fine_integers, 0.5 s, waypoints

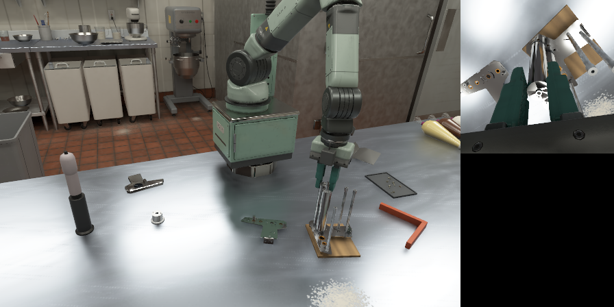R 409 24 147, -1 -1 -100, 79 61 -1, 24. Camera 975 -466 579, -84 32 -44, 35 94 1
40930,2367,14654,-13802,-28152,178,2389

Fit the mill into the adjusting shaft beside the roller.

40727,2004,14640,-8714,-30133,183,2102
